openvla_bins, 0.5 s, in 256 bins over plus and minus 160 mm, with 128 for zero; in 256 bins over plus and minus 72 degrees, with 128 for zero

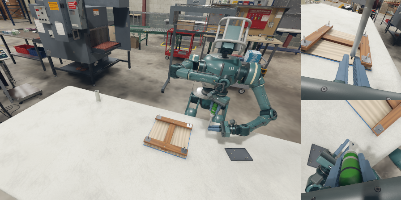R 405 68 929, -5 83 56, -62 -47 63, 31. L 409 195 1010, -94 1 33, 27 -54 80, 10. Base. Camera 1595, 4 -82 -56

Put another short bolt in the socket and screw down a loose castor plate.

104 137 108 129 112 117 0 151 130 119 136 129 120 20 128 128 128
